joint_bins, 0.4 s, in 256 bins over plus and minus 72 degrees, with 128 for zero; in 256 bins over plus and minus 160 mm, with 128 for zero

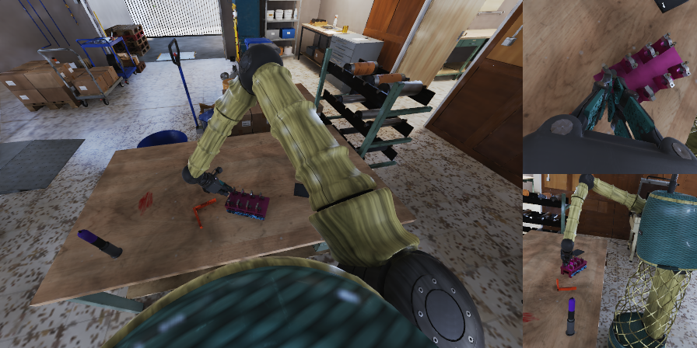R joints 111 7 32 100 -81 -66 -16, 702 -131 885, 2 -54 -84, -100 -7 2, 6. Torso joints 766. Base. Head -27 47. Camera 121 -37 1614, 61 -31 -73, -45 -89 0

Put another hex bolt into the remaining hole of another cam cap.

127 129 129 128 127 127 128 8 128 128 128 128 128 128
